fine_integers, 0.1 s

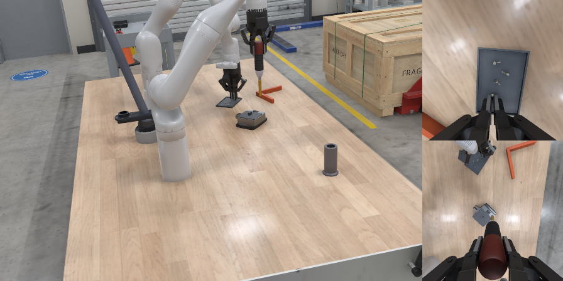R 444 4 290, 0 0 -100, 100 0 0, 33. L 397 270 28, 0 0 -100, -85 53 0, 3. Camera -45 -1741 753, 14 90 -41, 98 -20 -9
44415,398,29028,-22166,-22220,55,3343,39710,26979,2815,-15151,27517,-28,316

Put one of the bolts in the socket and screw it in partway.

44413,398,29132,-22165,-22220,53,2393,39627,26880,2613,-15151,27535,-56,0
